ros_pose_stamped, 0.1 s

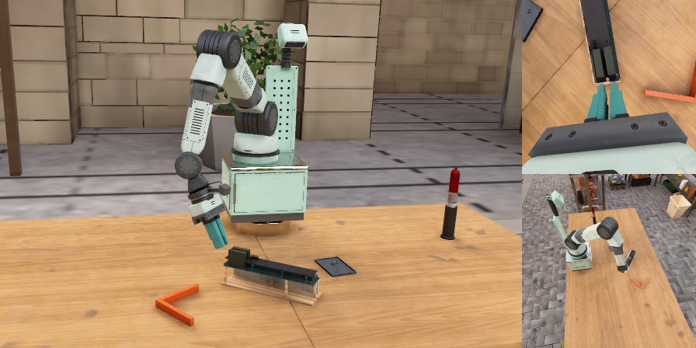R 394 -198 110, 27 36 -90, 80 -59 0, 10. Camera 1820 -398 693, -94 20 -26, 20 98 3
pose: {position: {x: 0.3936, y: -0.1980, z: 0.1098}, orientation: {x: -0.869, y: -0.439, z: -0.204, w: 0.102}}
gripper: {position: 0.0100}

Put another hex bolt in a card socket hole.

pose: {position: {x: 0.3897, y: -0.2034, z: 0.1168}, orientation: {x: -0.869, y: -0.439, z: -0.204, w: 0.103}}
